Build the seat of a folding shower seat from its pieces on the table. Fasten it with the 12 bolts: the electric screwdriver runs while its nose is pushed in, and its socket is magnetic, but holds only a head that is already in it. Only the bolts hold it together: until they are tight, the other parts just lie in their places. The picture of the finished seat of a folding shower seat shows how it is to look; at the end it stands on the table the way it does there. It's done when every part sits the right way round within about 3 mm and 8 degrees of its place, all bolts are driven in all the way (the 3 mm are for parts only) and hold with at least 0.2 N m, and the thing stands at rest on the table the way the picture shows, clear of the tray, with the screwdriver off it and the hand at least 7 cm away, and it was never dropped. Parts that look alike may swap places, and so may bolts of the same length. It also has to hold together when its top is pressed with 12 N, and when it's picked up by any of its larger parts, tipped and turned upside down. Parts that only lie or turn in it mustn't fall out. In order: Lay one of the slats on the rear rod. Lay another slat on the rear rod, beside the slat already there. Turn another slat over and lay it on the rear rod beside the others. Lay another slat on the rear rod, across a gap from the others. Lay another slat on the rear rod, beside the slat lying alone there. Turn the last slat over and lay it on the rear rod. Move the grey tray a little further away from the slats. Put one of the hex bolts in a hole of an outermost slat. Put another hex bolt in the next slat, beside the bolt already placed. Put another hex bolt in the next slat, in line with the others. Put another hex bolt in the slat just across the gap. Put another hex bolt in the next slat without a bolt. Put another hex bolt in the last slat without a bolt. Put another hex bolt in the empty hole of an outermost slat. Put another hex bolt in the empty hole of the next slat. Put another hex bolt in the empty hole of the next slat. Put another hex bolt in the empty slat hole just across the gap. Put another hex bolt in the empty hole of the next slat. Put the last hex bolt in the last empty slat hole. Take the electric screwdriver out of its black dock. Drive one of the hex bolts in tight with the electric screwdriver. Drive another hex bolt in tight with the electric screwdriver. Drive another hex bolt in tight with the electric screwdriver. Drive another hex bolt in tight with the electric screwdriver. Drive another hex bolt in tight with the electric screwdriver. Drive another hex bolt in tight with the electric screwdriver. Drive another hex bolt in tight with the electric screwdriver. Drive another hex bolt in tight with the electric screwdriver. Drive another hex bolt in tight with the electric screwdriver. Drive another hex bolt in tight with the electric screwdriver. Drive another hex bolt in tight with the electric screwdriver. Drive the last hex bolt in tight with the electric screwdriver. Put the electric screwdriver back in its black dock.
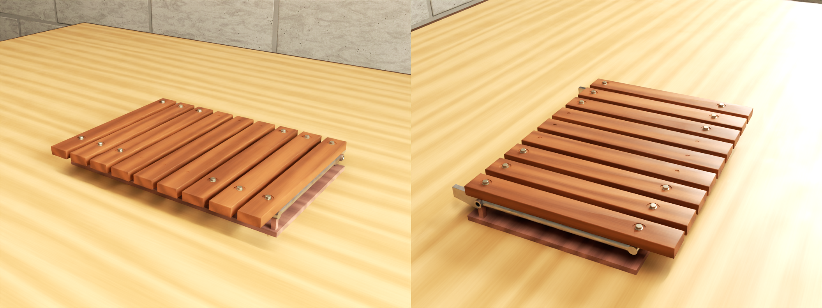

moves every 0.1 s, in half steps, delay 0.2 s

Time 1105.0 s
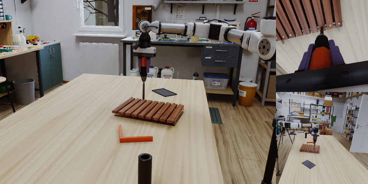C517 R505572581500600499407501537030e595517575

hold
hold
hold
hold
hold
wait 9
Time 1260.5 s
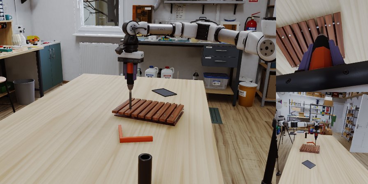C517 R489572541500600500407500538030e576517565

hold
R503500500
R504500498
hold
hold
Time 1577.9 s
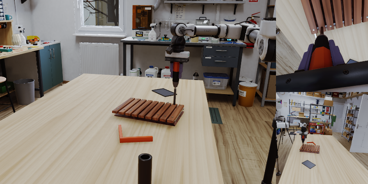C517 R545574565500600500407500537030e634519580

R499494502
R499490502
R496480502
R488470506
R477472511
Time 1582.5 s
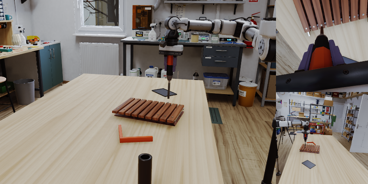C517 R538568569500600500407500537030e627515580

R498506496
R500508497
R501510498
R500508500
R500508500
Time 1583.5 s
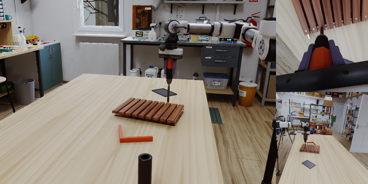C517 R537571568500600500407500537030e627517581

R498502499
R501502498
R502502497
hold
R502498501
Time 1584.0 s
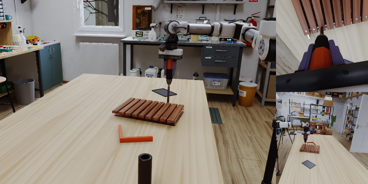C517 R537572568500600500407500537030e627517581

hold
R499498502
hold
hold
hold
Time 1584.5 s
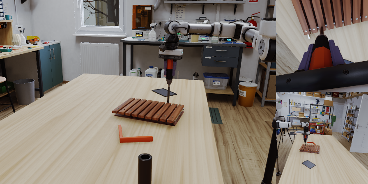C517 R537572568500600500407500537030e627517581

hold
R500500500
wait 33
R500502500
R500504500
hold
R499506502
hold
R500506500
hold
hold
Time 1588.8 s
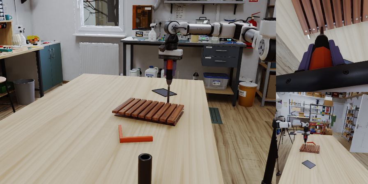C517 R537572568500600500407500537030e627517581

hold
R500506500
hold
hold
R499506502
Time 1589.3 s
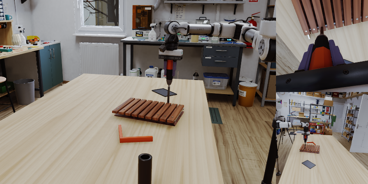C517 R537572568500600500407500537030e627517581

hold
R500506500
R501506498
hold
hold
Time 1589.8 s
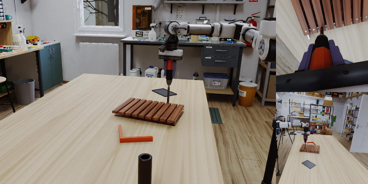C517 R537573568499600500407500537030e627518581

R500508500
hold
hold
R502506501
hold
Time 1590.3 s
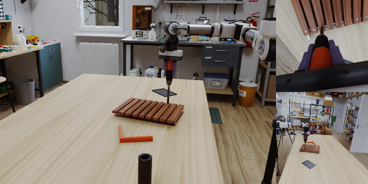C517 R537573568500600500407500537030e627518581

hold
hold
R500506500
R500508500
hold
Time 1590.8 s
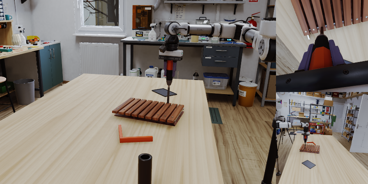C517 R537573568499600500407500537030e627518581

hold
hold
hold
hold
hold
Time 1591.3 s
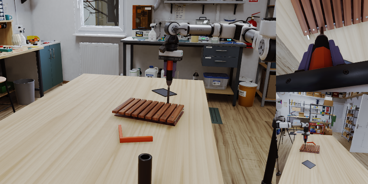C517 R537573568499600500407500537030e627518581

R499506502
hold
R500508500
hold
hold
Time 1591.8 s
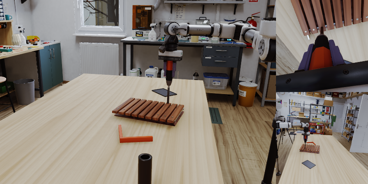C517 R537574568500600500407500537030e627518581

R500508500
hold
R502508501
hold
hold
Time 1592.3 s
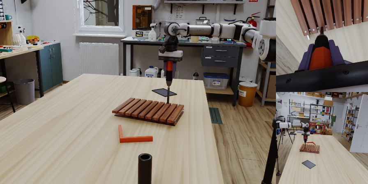C517 R537574568499600500407500537030e627518581

R500506500
R498506499
hold
R500506500
hold
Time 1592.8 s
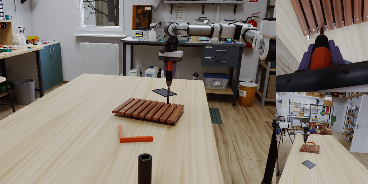C517 R537574568500600500407500537030e627518581

hold
hold
hold
hold
hold
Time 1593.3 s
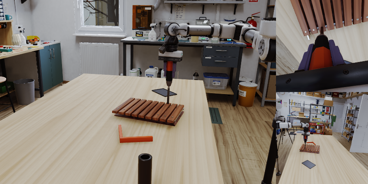C517 R537574568500600500407500537030e627518581

hold
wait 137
R500504500
R500502500
R500496500
R500492500
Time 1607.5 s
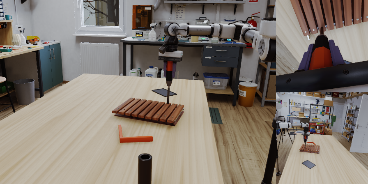C517 R537574568500600500407500537030e627518581

R500486497
R498476493
R491472479
R484472461
R477474433
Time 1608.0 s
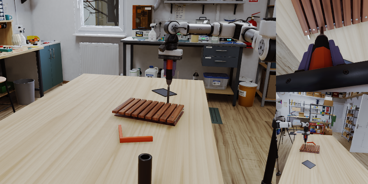C517 R537571567500600500407500538030e626516580

R469476410
R466478401
R466480401e434490489
R468482402
R470482399
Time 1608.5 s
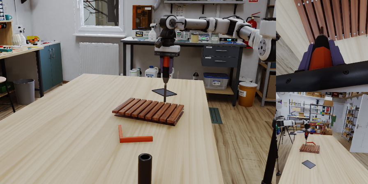C517 R529565546500600500407500537030e612512579

R470482399
R466482401
R464484404
R465484405
R466484404
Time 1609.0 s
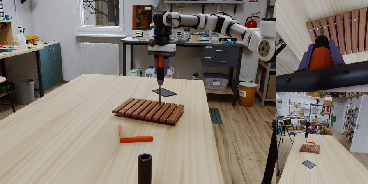C517 R519560516500600500407500538030e591507571

R464482400
R463482398
R463482401
R465484402
R466486401
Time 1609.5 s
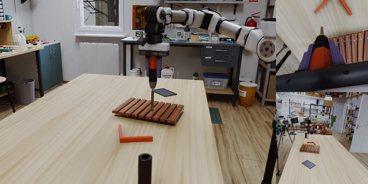C517 R510556490500600500407500537030e570503557

R467484399
R467482399
R472482400
R482482400
R493484398
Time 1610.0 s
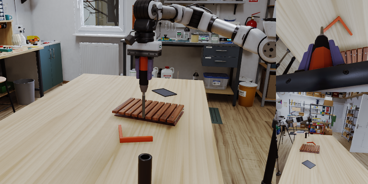C517 R501552465501600500407501538030e553500536

R505484395
R510484395
R512482399
R514482399
R518482397
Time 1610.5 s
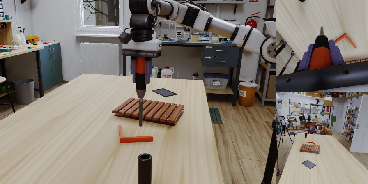C517 R501548437500600500407500537030e544498514

R516482400
R512482409
R510486433
R507490456
R504492478
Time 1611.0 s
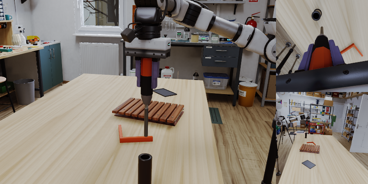C517 R505544410501600500407500537030e541496492

R501496491
R501498498
hold
hold
hold
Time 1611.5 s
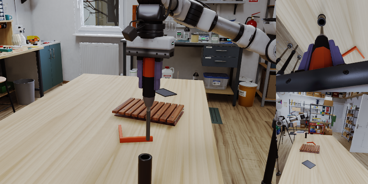C517 R505543407500600500407500537030e541496489

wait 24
R500500500
R498506496
R496514492
R494526488
R494532488
R494532491
R496530492
